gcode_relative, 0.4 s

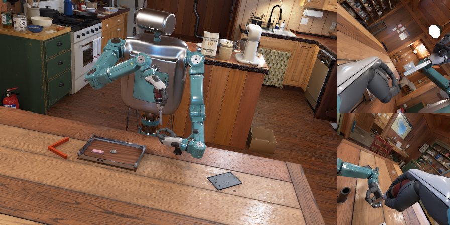R 425 111 320, 6 14 -99, 65 74 15, 26, tips 15 25 124, 23 66 125, 7 66 124. L 426 127 175, -67 -71 21, -71 70 10, 0, tips 18 -39 106, 19 -51 108, 7 -45 63. Base. Camera 1722 295 911, -89 -9 -44, -16 98 12

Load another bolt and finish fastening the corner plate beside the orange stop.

T1 G91 G1 X0.0 Y0.0 Z0.0 A0.0 B0.0 C0.0 S10.6
T2 G91 G1 X0.6 Y-0.2 Z3.4
